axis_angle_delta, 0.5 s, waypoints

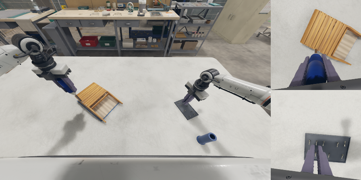R 480 -360 34, -1 5 -100, -95 -32 0, 9. L 468 377 196, 1 0 -100, -1 -100 0, 37. Base. Head 0 52. Camera 145 0 606, 62 0 -79, 0 -100 0

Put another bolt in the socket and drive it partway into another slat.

right position: 0.1 -0.4 -1.6; rotation: -0.69 0.03 -0.72 0.7; gripper: 1.0
left position: 0.0 0.0 -0.2; rotation: -0.55 0.76 -0.35 0.3; gripper: 0.0
base: 0.0 0.0 0.0
head: 0.1 0.1
